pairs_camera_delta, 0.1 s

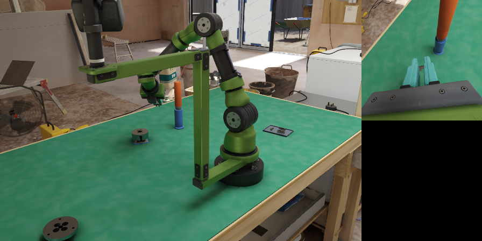R -100 -83 1402, 14 37 92, 99 3 -16, 15. Camera 596, -3 -93 -37

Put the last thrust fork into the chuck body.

position x=-40 y=+33 z=-5 rotation rx=+9.7 ry=-9.1 rz=-4.3 grip=-15
